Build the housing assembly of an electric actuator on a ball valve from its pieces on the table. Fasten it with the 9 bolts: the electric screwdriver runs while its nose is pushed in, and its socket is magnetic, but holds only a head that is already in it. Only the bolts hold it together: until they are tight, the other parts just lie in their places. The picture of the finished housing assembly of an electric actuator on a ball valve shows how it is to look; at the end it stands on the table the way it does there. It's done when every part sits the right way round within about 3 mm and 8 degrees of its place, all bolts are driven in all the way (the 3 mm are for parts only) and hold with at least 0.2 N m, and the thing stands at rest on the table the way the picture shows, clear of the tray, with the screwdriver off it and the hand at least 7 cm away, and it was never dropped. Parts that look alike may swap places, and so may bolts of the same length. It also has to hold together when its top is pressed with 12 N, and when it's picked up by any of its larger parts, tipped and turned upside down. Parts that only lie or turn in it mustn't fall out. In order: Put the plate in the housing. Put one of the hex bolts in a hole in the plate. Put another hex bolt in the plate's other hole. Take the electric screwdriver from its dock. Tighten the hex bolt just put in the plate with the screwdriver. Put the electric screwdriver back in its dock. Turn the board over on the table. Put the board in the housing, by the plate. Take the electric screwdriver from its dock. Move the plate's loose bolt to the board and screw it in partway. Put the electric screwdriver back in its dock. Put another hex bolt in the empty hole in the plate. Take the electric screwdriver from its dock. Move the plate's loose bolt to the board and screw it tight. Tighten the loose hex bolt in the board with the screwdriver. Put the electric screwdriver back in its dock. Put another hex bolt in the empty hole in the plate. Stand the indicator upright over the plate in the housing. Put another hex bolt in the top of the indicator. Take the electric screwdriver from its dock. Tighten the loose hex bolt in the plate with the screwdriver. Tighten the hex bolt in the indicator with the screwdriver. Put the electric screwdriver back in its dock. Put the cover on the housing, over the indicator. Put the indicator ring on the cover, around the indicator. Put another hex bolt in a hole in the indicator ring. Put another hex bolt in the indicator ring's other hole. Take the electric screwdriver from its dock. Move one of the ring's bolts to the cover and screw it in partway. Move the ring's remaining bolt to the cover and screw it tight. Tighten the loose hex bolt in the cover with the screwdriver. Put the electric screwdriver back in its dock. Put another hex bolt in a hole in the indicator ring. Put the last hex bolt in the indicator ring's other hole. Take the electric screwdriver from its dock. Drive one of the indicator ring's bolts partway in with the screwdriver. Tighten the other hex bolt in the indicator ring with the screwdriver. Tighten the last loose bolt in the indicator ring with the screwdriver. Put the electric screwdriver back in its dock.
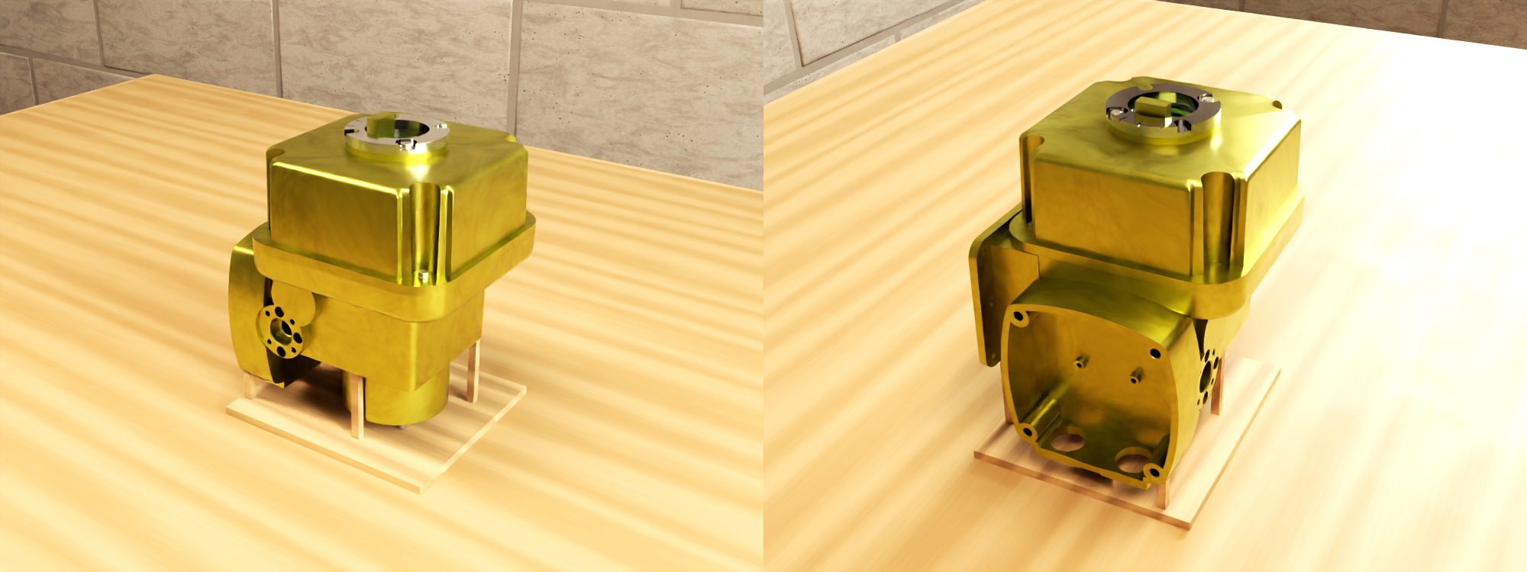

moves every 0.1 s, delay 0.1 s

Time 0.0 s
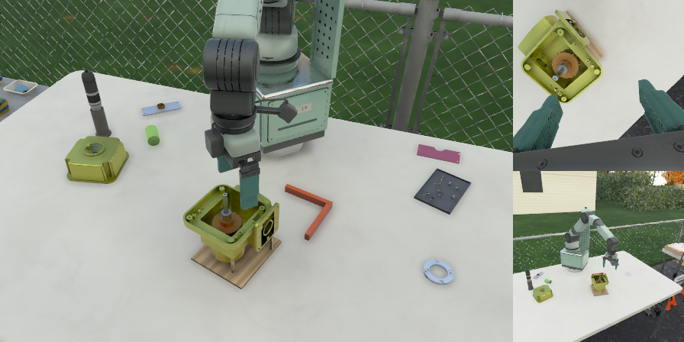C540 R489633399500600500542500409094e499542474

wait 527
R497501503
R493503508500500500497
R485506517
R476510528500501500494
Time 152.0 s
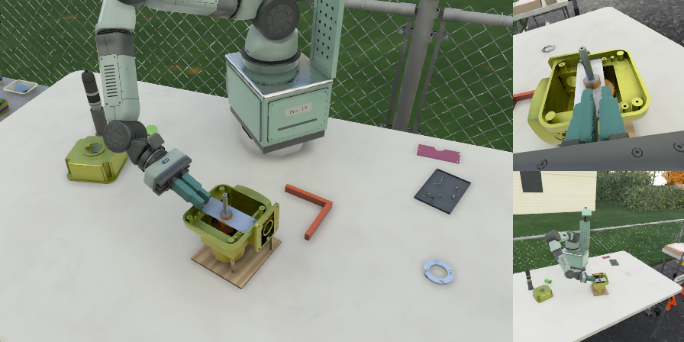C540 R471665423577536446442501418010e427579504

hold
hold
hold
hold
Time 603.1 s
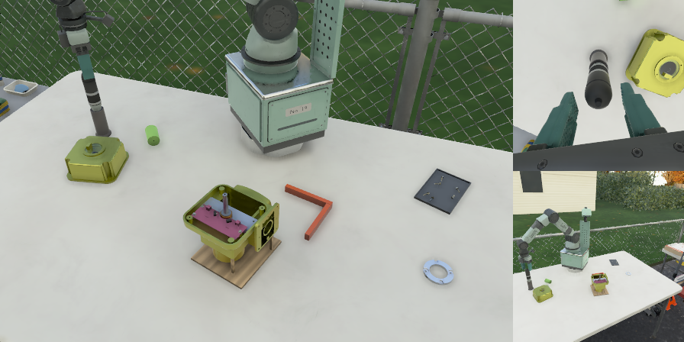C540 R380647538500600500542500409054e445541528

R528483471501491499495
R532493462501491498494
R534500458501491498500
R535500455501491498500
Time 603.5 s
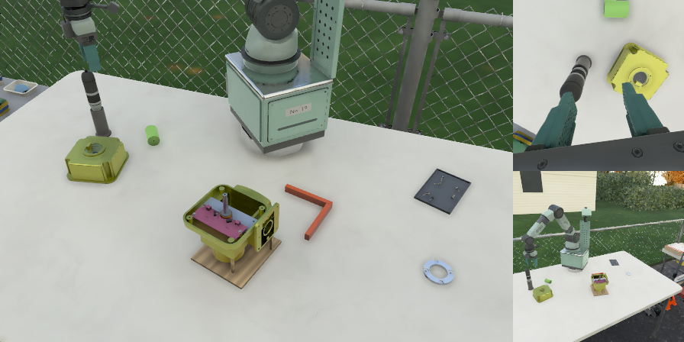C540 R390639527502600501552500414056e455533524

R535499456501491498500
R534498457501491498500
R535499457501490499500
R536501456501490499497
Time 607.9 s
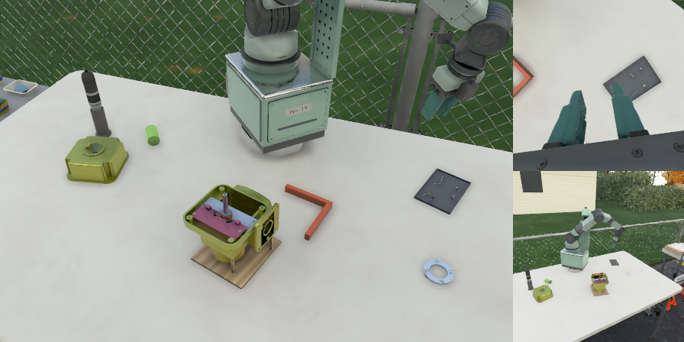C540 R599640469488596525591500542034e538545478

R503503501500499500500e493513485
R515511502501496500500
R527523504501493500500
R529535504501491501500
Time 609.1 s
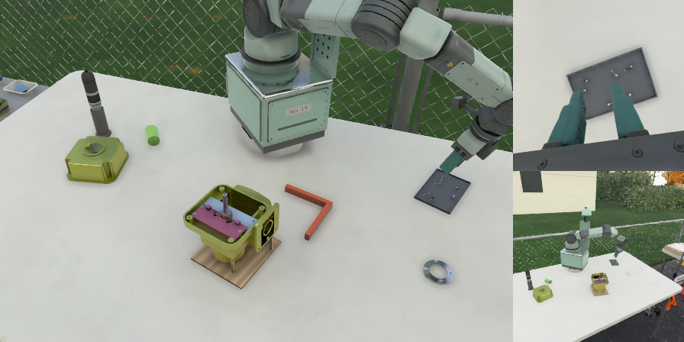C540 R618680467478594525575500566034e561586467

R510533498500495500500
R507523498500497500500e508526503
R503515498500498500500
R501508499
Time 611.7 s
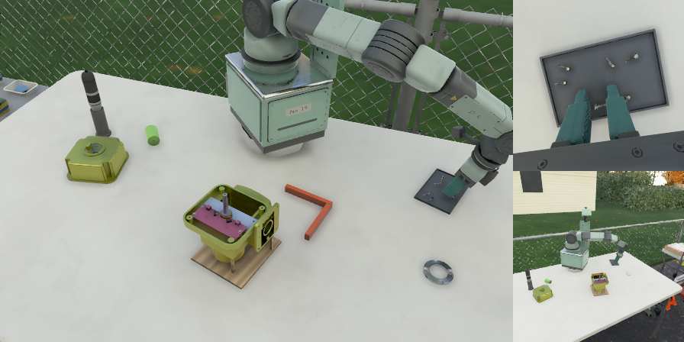C540 R623697466475594523567500574023e569602470

R500503500
R500503500
R500502500
R500502500
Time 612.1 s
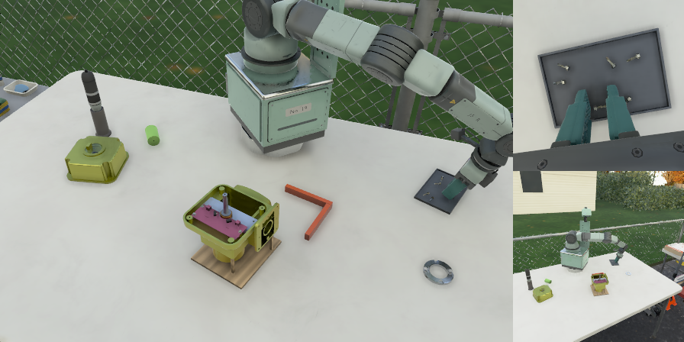C540 R623699466474594523566500575023e569604470

R500502499
R500503500
R500503500
R500502500
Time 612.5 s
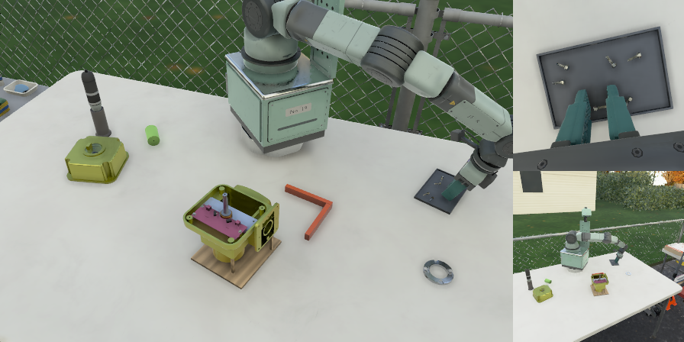C540 R623700466474594523566500575023e569605470

R500500500
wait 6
R500500500500500500497
hold
hold
R500500500500500500497
hold
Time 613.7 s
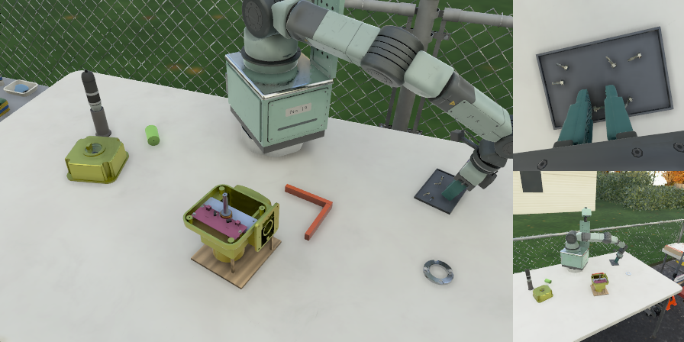C540 R623700466474594523566500575020e569605470

R500500500500500500497
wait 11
R500495501
R500490501500501500500
R499490502500505500500
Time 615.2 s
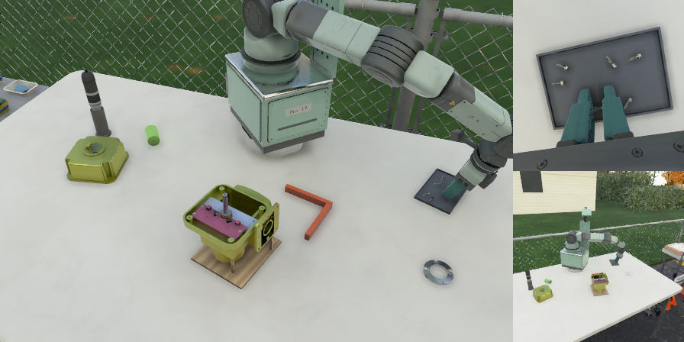C540 R623699466474594523566500575016e569605470

R497496504500508500500
R497502504500507500500
R499506502
R500505500
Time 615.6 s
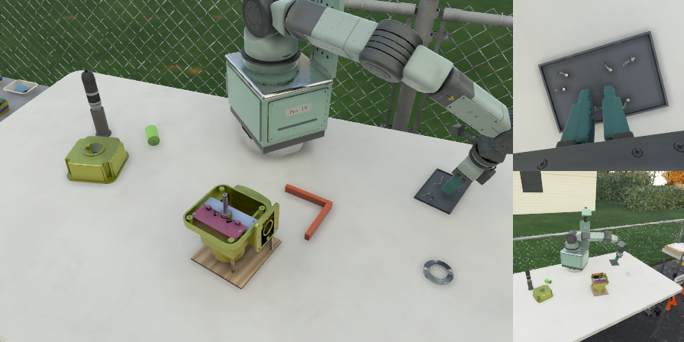C540 R622697468476594524572500569016e567602469

hold
hold
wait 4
R500501500
R500502500
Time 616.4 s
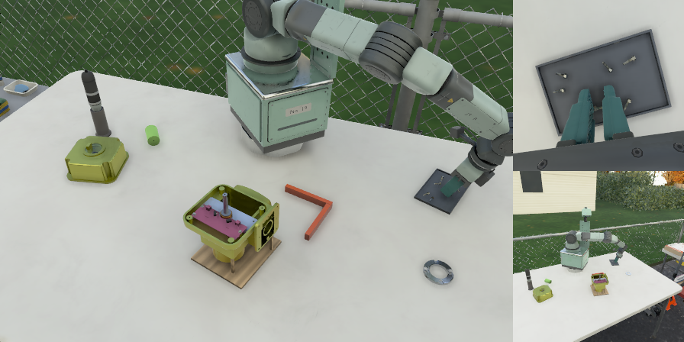C540 R622698468476594525572500569016e567602469

R500503501
R500503501
R500503500
hold
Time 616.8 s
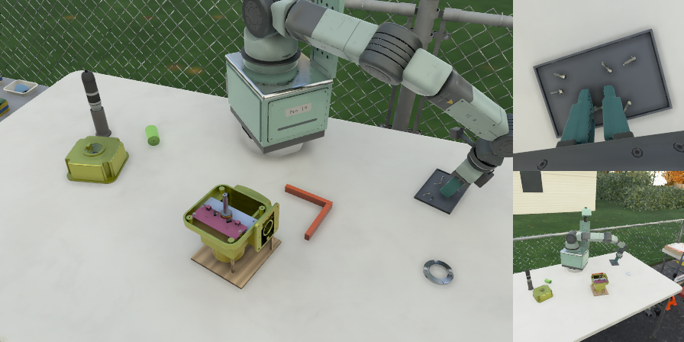C540 R622699468476594525572500569016e567603469

R500502500
R500503500
R500500500
hold
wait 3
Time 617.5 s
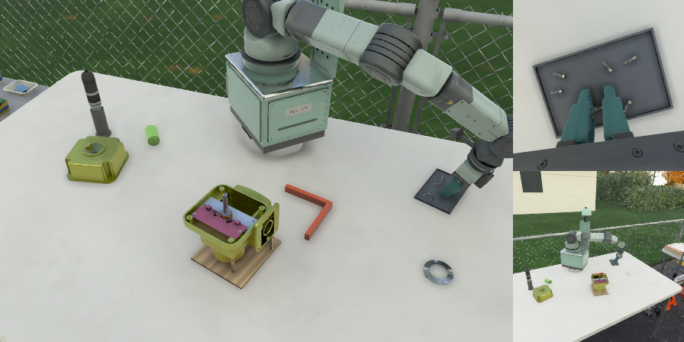C540 R622700468476594525572500569016e567604469

hold
hold
R500500500500500500507
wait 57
R500499500
R500496501
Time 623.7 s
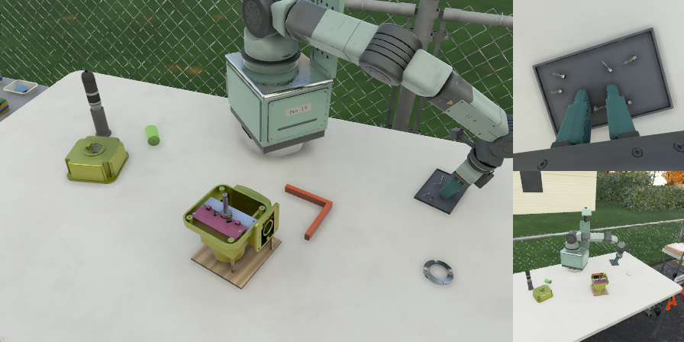C540 R622700468476594525572500569023e567604469

R500493501501501500500
R500492500502505501500
R499492499503509503500
R498495500504513504500
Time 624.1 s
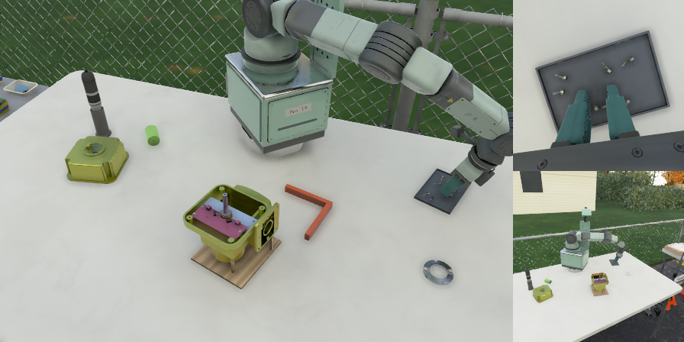C540 R622697468477594527574500567023e567602468

R498498500506516504500
R498499500507517504500
R498499500507517504500
R499498500507517503500
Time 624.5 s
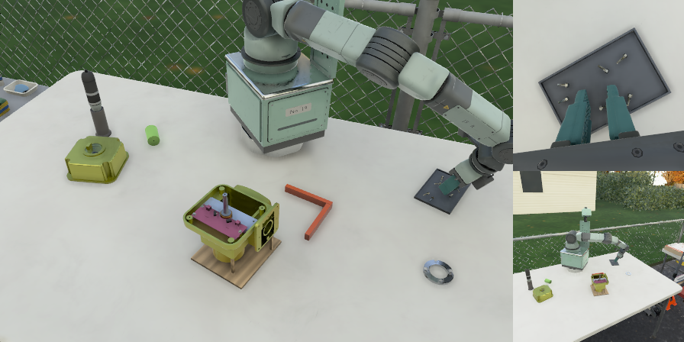C540 R621696468478590539587500549023e565605467

R499499500507517503500
R500499500507517503500
R500499500507517502500
R500499499507517501500
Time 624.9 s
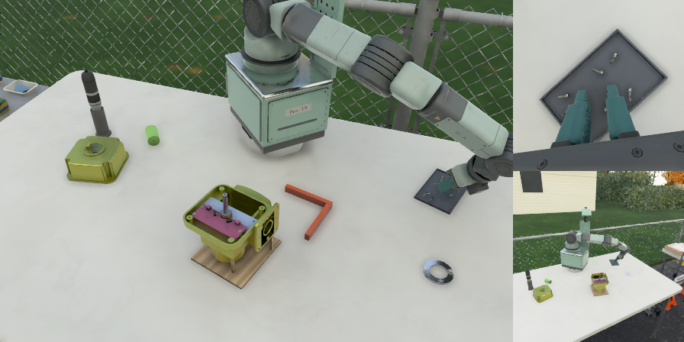C540 R621695468486584552596500526023e562609465

R500499500508517501500
R501499499508518501500
R501498500508518500500
R501498500508517499500
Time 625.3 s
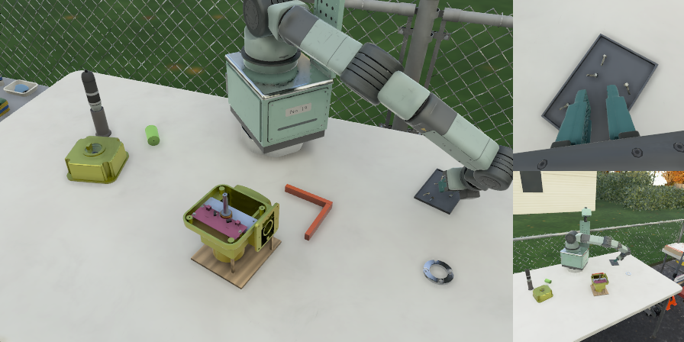C540 R621695468499578563600500501023e557611461

R501499499508517499500e477506487
R501499498507517499500
R501498498507517498500
R502497497508517497500
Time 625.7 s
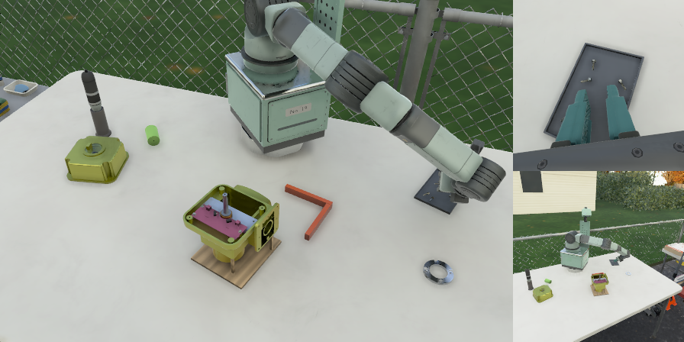C540 R622694467516571569597500477023e548613456

R502498497508517497500
R501498497507518497500
R501498498506517496504
R502498497506517496500
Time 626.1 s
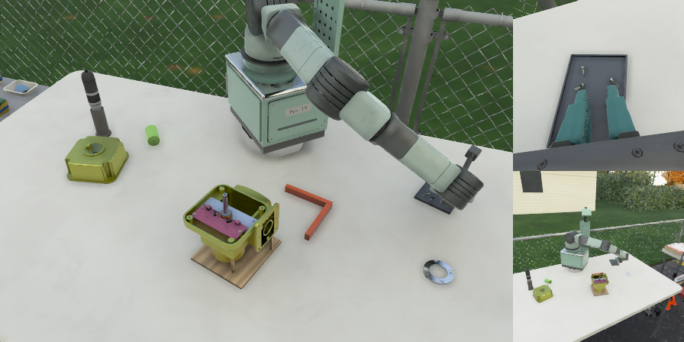C540 R622693466536562569589500454023e537614452

R502498497506517496500
R501498496506516496500
R501499496505514496497
R501503498503509497500
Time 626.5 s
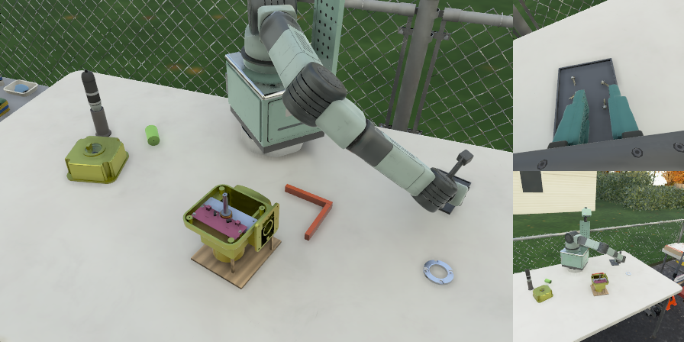C540 R623693465556554563575500433027e526616449

R500507500501504498500
hold
R500502500
hold
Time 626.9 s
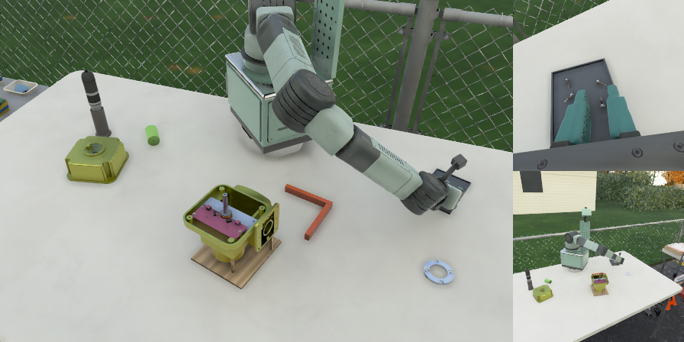C540 R623694465563550560569500428024e522619449

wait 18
R500500500500500500503
R501501500
R501502500500500500493
R502502501
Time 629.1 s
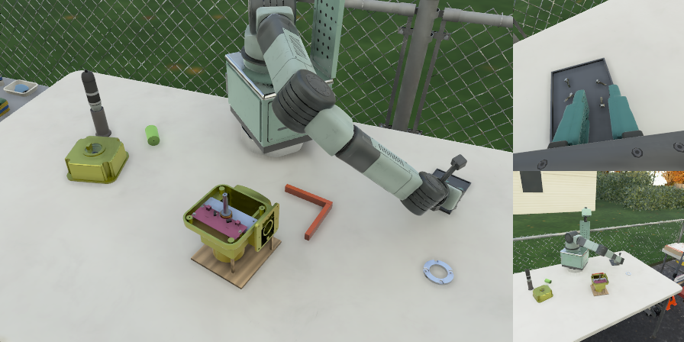C540 R623694465563550560569500428027e522619449

R503503503500500500491
R503503504
R503504503e500506501
R502504502
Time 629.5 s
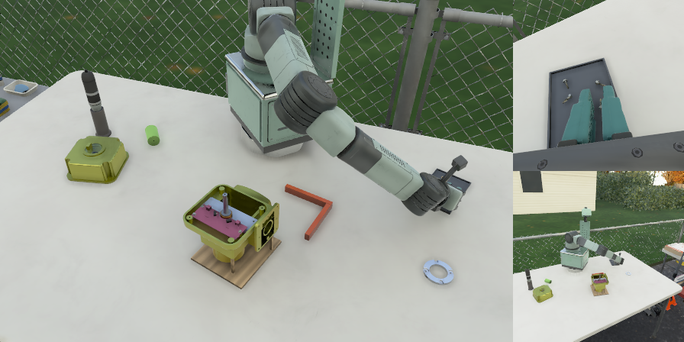C540 R624696466563550560569500428014e523620449

R501503501
R501502500
R500503499500500500503
R500503499
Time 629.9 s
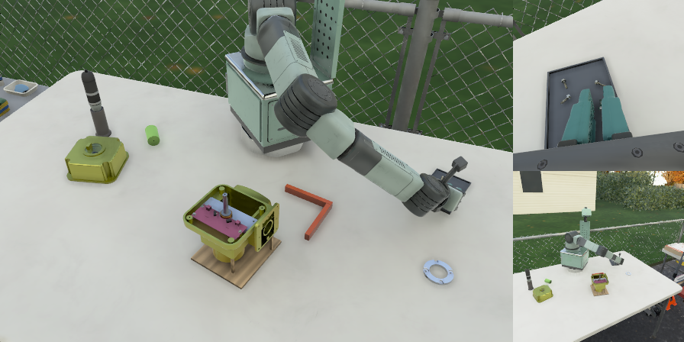C540 R625697466563550560569500428014e523622450

R500503500
hold
R500500500500500500496
hold
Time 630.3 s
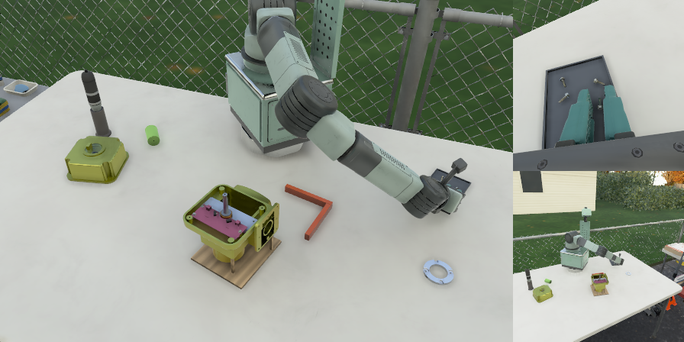C540 R625698466563550560569500428017e523623450

hold
hold
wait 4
R500500500500500500487
hold
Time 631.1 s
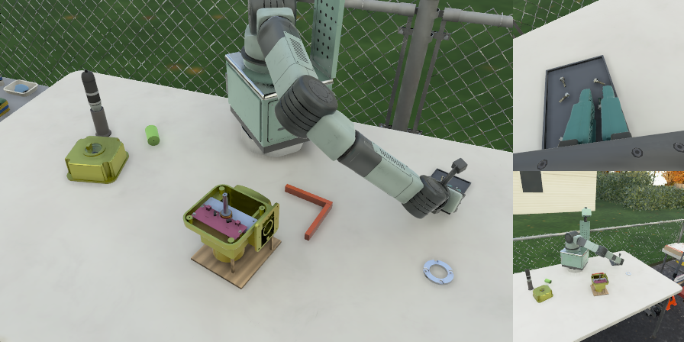C540 R625698466563550560569500428013e523623450

hold
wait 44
R500499500
R500494500
R499487500
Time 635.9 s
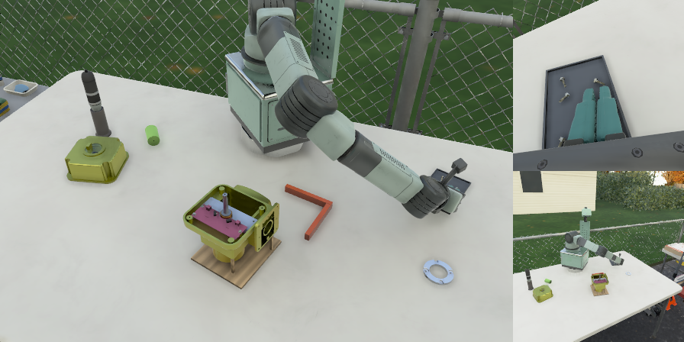C540 R625698466563550560569500428006e523623450

R495478499497497503500
R491471498494493506500
R487466497491489508500
R484464496490487509500
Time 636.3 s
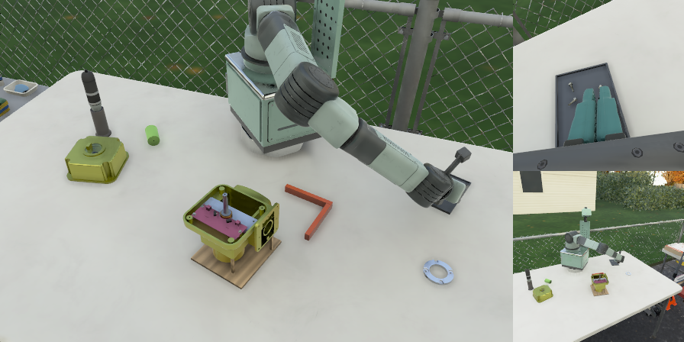C540 R623689465558555560572500431006e523612448

R483463494489487509500
R483464494488487509500
R484466495488487508500e508456510
R483466494488486507500
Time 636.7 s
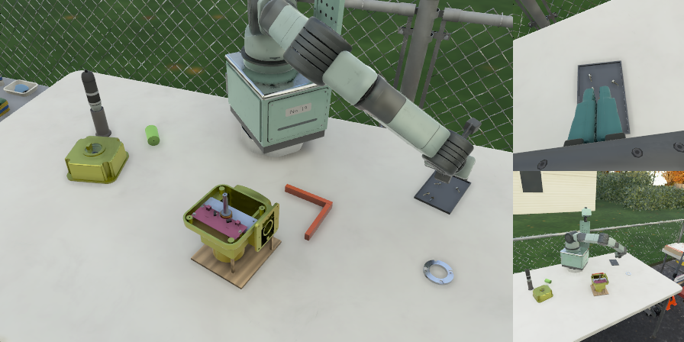C540 R616675463539571559583500445006e527590451

R480470492488486507500
R475474490487486506500
R469481488488486505500
R464485486488485504500
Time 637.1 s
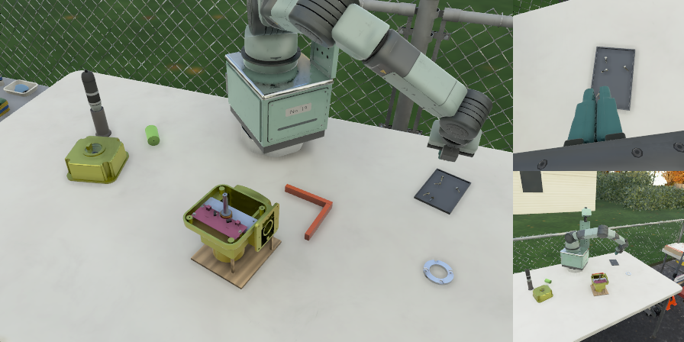C540 R608662460521584551592500462006e529574456

R460491483488485503500
R456496482489485503500e480481506
R454499481489485502500
R452501480489484502500
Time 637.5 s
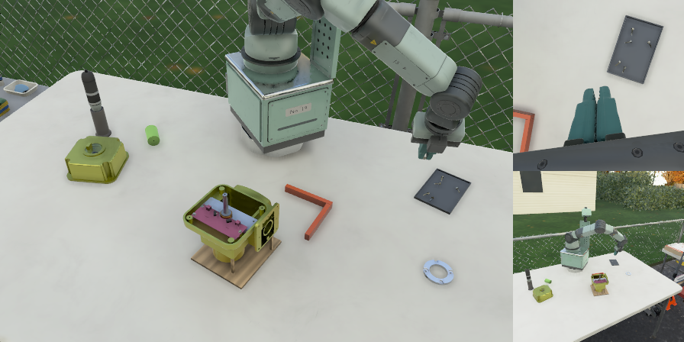C540 R591658454508592539598499483006e522563459

R452502480489484501500
R452502480489484500500
R454501480489485499500e471485509
R453500480489485499500
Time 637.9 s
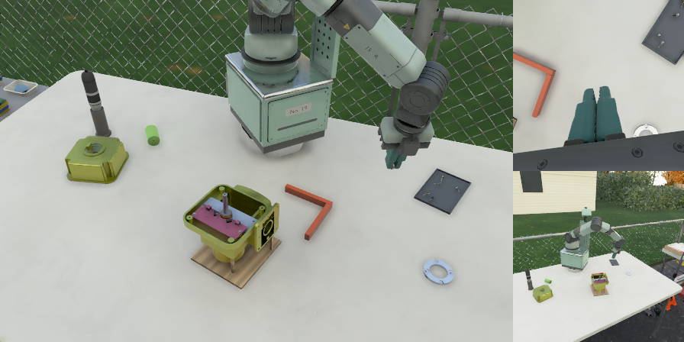C540 R571658445499597524600499506006e512556463

R452499480490484499500
R451499480492483498500
R450500480494483498500e464495509
R450500480495484498500
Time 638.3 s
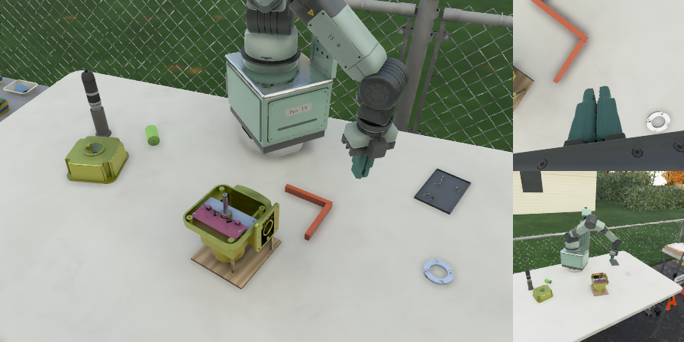C540 R551658437498599510596499529006e499550467

R449501479496484499500
R450501479496484499500
R449501480497483499500e462507509
R449500480497483498500
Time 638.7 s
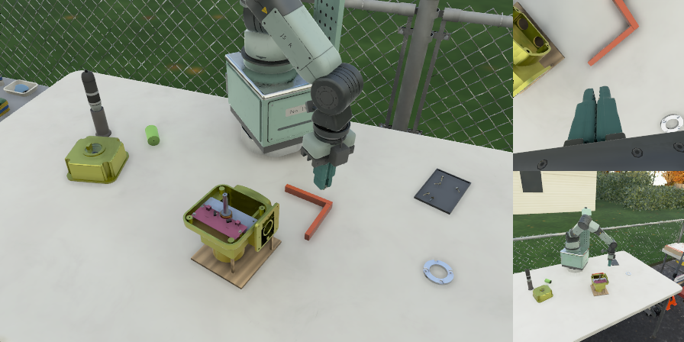C540 R530658429499600503586500551006e484550471

R449500480497483498500
R452500481498484498500
R453500481498484498500
R458501482498486498500
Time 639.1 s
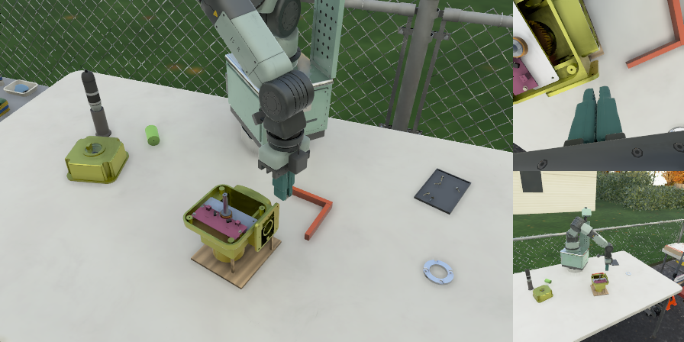C540 R509658421501600499571499570006e468554475

R470508487498489499500e478517503
R482517493499492500500
R492518497
R497513498500498500500
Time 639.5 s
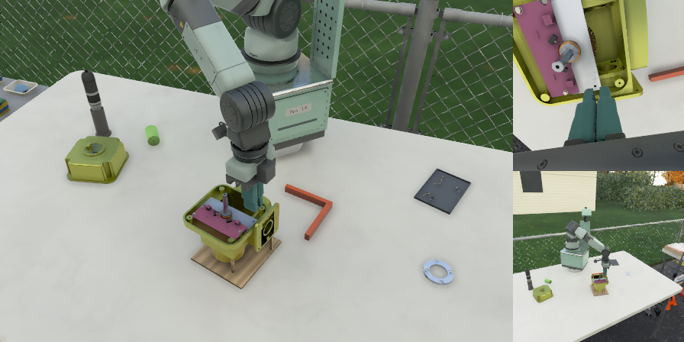C540 R496662415504600498559500581006e458560477

R499507499
hold
hold
hold
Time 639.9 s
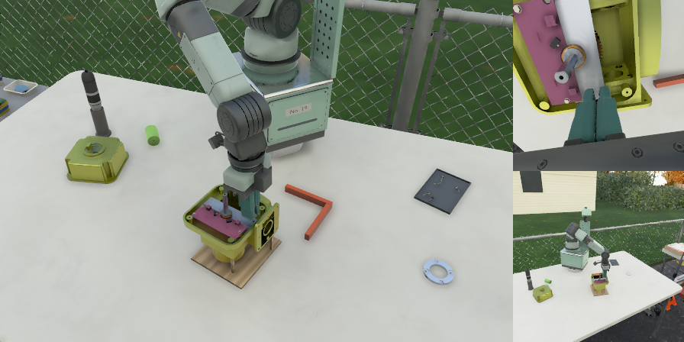C540 R495665415504600498557500582006e458563476

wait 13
R500501500
R499503500
R499505500
R499505501
hold
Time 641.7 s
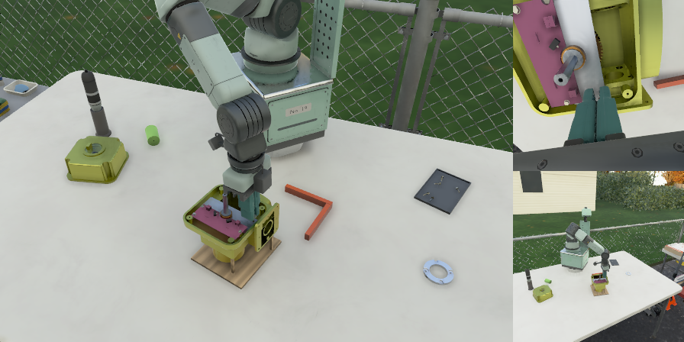C540 R495666415504600498557500582006e458563475

hold
R500501500
hold
hold
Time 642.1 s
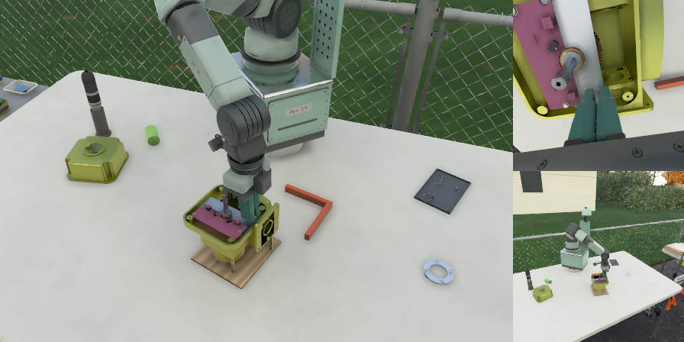C540 R495667415504600498557500582006e458564475

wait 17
R499501500
R499502500
R499502500
R499502500
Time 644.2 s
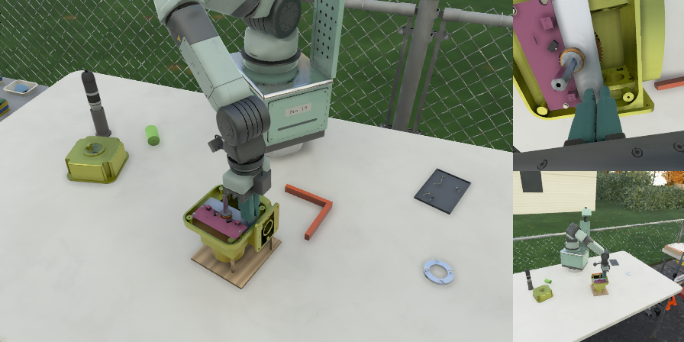C540 R494668415504600498557500582006e458564475

R499502500
hold
R499501500
hold
R500500500
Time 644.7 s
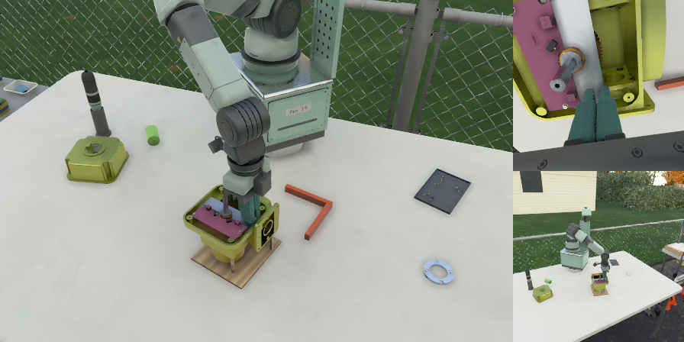C540 R495668415504600498557499582006e457564475

R500501500
hold
R500502500
R500502500498500498500
R500502500497500496500
R499502500497500495500
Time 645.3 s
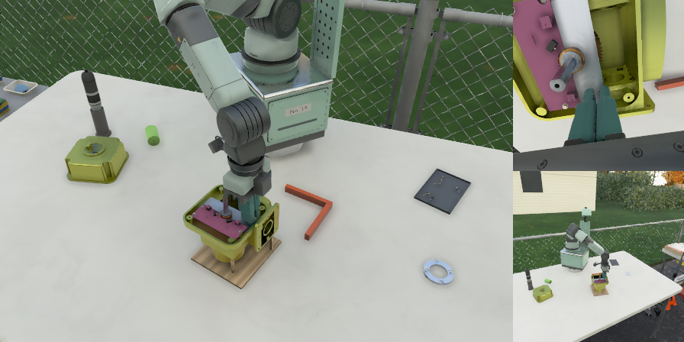C540 R495668415505600497557500582006e457564475

R499501500497500495500
R499501500497500496500
R499501500497500497500
R500500500498500498500
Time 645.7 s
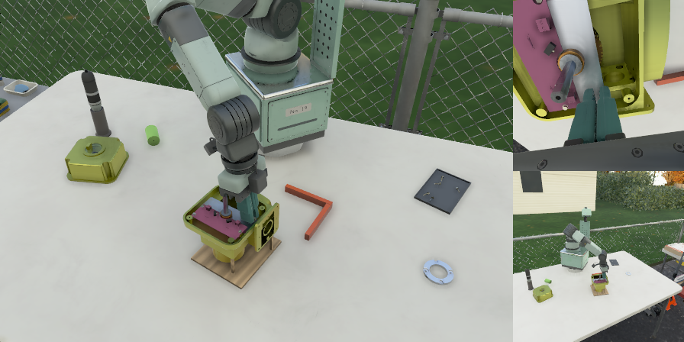C540 R494668415512599492557499582006e453565478

hold
R500500500
hold
hold
